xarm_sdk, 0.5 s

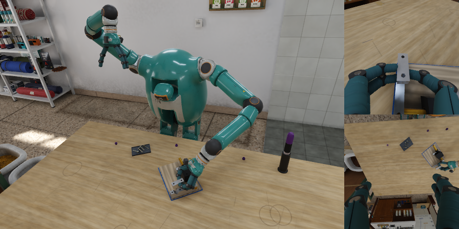R 344 -160 542, 26 0 -96, 0 100 0, 126, tips 0 -75 146, 12 74 147, -12 74 147. L 567 241 76, 48 -55 -68, -74 -67 1, 16, tips 0 19 130, 12 -14 131, -12 -14 130. Base. Camera 1221 555 906, -77 -37 -53, -38 92 -9
right.set_servo_cartesian([344.1, -159.6, 542.1, 179.7, 15.2, 179.9])
right.set_gripper_position(850)
right.move_thumb(0.0, -74.9, 145.6)
right.move_index(11.5, 73.6, 146.7)
right.move_middle(-11.5, 73.7, 146.7)
left.set_servo_cartesian([566.8, 241.5, 75.9, 178.8, -47.1, -47.1])
left.set_gripper_position(107)
left.move_thumb(0.0, 18.8, 129.6)
left.move_index(11.5, -14.3, 130.9)
left.move_middle(-11.5, -13.9, 130.1)
base.move(0.0, 0.0, 0.0)

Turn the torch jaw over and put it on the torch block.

right.set_servo_cartesian([343.8, -159.5, 542.1, 179.8, 15.2, 179.9])
left.set_servo_cartesian([576.1, 234.5, 51.7, 179.1, -51.5, -49.2])
left.set_gripper_position(8)
left.move_thumb(0.0, 13.1, 126.4)
left.move_index(11.5, -8.5, 128.5)
left.move_middle(-11.5, -8.4, 127.3)
base.move(0.0, 0.1, 0.0)
